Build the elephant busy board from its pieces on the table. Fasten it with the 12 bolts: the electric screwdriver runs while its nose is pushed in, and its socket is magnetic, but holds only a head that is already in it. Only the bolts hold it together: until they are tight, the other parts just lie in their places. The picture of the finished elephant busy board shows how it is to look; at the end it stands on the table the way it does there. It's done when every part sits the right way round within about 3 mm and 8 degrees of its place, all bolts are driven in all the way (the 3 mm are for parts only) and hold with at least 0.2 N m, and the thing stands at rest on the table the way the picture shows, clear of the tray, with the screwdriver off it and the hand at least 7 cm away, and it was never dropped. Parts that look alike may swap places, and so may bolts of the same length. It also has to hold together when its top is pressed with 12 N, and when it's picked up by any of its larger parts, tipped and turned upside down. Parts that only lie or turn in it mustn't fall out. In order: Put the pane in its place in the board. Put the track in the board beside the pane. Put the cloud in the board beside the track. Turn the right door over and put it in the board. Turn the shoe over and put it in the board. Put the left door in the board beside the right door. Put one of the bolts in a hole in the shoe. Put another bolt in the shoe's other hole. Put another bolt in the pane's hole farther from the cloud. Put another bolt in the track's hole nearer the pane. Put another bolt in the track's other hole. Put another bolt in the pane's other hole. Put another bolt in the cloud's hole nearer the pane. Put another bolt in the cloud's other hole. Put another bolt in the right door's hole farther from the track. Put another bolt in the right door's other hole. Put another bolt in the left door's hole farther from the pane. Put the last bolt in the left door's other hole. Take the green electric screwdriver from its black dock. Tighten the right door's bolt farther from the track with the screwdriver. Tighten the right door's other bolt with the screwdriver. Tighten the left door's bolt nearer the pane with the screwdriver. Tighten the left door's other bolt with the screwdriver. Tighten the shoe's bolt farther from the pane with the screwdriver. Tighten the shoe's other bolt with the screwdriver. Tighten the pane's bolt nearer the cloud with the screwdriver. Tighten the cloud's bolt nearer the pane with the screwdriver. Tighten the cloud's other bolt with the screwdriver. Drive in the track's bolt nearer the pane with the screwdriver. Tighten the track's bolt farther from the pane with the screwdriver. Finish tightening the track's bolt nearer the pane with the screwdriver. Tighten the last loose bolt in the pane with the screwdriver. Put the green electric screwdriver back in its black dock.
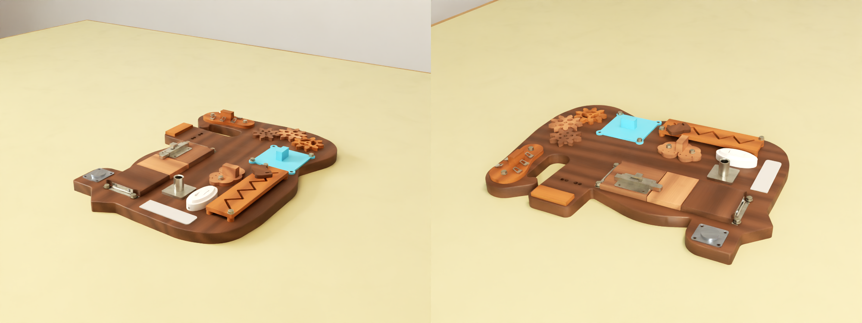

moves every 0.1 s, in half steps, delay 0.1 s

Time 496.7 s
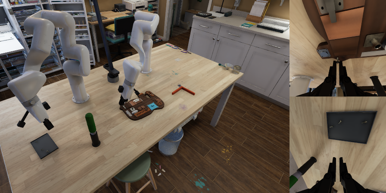C539 R365680401527595487442527577008e377564493 L458694473464592483543500410006e494577564

R450530476525588497500
R453532478522580497500
R461534482520572498500
R461536485517568498500
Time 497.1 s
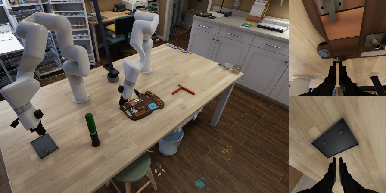C539 R355686397522597490496512599008e373565482 L458694473464592483543500410006e494577564

R467536484514564498500
R468536485514560498500
R474528487511548499500
R479520491508536499500
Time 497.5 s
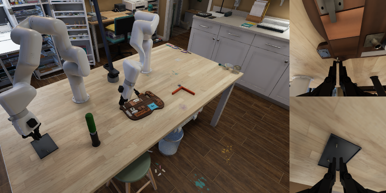C539 R349693394519598491537502593008e370567473 L458694473464592483543500410006e494577564

R491510495506518499500
hold
hold
hold
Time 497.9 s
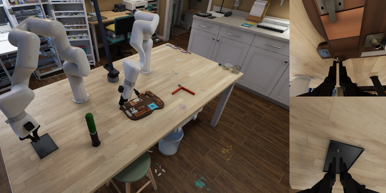C539 R348694393519598492544499590008e370568471 L458694473464592483543500410006e494577564

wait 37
L500504500
L500508500
L499512502498500499500
L500508500
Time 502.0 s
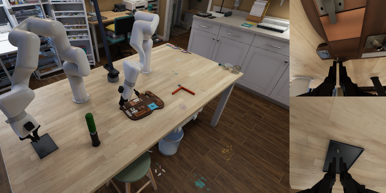C539 R348694393519598492544499590008e370568472 L458696473465592482543499410006e494577564

hold
hold
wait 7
L500502500502500497500
L497506500505500491500
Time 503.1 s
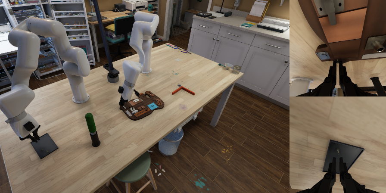C539 R348694393519598492544499590008e370568472 L458696473465592482543499410006e494577563

L496506499506500487500
L496506499504500488500
L498504499505500491500
L498504499
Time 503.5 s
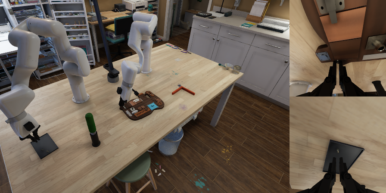C539 R348694393519598492544499590008e370568472 L457697473473595486544499410006e490578563

L498504499502500497500
hold
L498502499501500498500
hold
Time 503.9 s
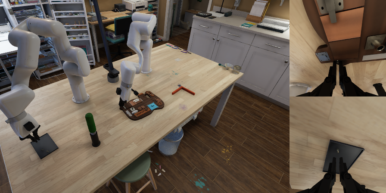C539 R348694393519598492544499590008e370568472 L457697473475596487544500410006e489578563

hold
hold
hold
hold
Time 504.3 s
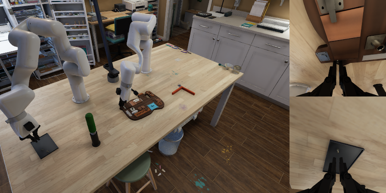C539 R348694393519598492544499590008e370568472 L457697473475596488544500410006e489579563

hold
hold
hold
hold
hold
hold
hold
hold
hold
hold
hold
hold
hold
hold
hold
hold
hold
hold
hold
hold
hold
hold
hold
hold
hold
hold
hold
hold
hold
hold
L497504500
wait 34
L499502502
L500500500500500500500
hold
hold
hold
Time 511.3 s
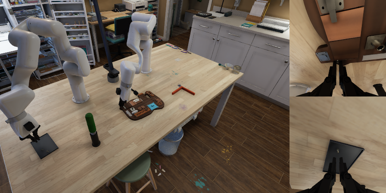C539 R348694393519598492544499590008e370568472 L457697473475596488544500410006e489578563

hold
hold
L500500500500500500514
L500500500500500500505
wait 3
R500508500
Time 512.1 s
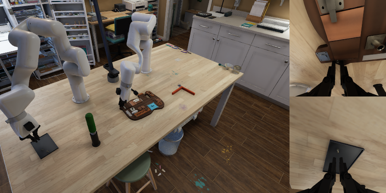C539 R348694393519598492544499590008e370568472 L457697473475596488544500410011e489579563

R500520500499498502500
R499526502
R502520501
R500514500 L500496500
